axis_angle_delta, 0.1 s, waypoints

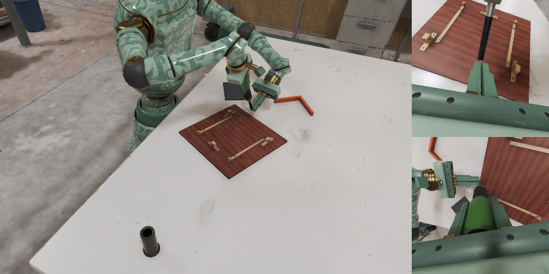R 551 -207 219, 10 45 -89, 2 -89 -45, 36. L 572 -111 66, -22 -80 -55, -96 29 -3, 2. Base. Camera 815 -1074 792, -32 66 -68, 90 44 0

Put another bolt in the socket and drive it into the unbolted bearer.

right position: 1.6 -1.1 0.8; rotation: -0.79 -0.43 -0.44 1.8; gripper: 0.1
left position: -2.4 2.5 0.9; rotation: 0.46 -0.73 -0.50 11.0; gripper: 0.9
base: 0.0 0.0 0.0
